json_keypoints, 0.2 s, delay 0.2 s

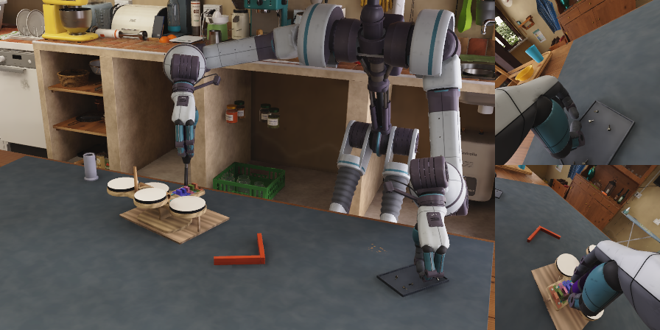R 621 -406 953, -1 2 -100, 94 35 0, 24, tips 22 36 153, 33 78 154, 9 83 153. L 753 330 788, 4 -2 -100, -88 -47 -3, 0, tips 24 -45 133, 27 -72 135, 8 -54 93. Base. Camera 2017 472 1547, -84 -41 -37, -44 90 0
{"right": {"points": [621.4, -408.4, 1072.7, 599.9, -413.3, 952.6, 641.6, -398.0, 952.8], "thumb": [22.2, 35.7, 152.8], "index": [32.5, 78.3, 154.2], "middle": [8.6, 82.7, 153.3]}, "left": {"points": [748.0, 332.0, 908.3, 744.1, 325.3, 788.2, 761.7, 334.7, 788.7], "thumb": [24.1, -44.9, 133.5], "index": [27.0, -71.6, 135.2], "middle": [8.4, -54.3, 92.6]}, "base": [0.0, 0.0, 0.000]}

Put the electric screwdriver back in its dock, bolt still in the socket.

{"right": {"points": [620.1, -405.9, 1072.7, 604.4, -408.5, 952.9, 632.1, -398.3, 952.6], "thumb": [22.5, 61.7, 143.8], "index": [31.5, 72.8, 152.8], "middle": [8.5, 67.0, 147.6]}, "left": {"points": [747.7, 332.1, 908.5, 743.9, 325.3, 788.3, 761.5, 334.7, 788.9], "thumb": [24.2, -45.3, 133.1], "index": [27.0, -71.0, 135.5], "middle": [8.9, -54.9, 92.9]}, "base": [-0.2, 0.0, 0.000]}
